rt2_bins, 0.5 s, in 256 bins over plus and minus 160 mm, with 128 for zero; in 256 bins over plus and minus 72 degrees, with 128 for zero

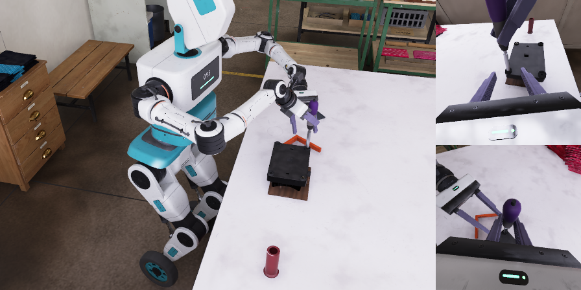R 530 111 993, 39 59 -70, 84 -55 0, 29. L 498 153 910, 46 -72 -52, -84 -54 1, 70. Base. Camera 853 -1211 1883, -38 70 -61, 88 48 0

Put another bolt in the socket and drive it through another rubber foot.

0 128 128 122 128 128 128 254 128 128 128 128 128 128 116 128 128 128
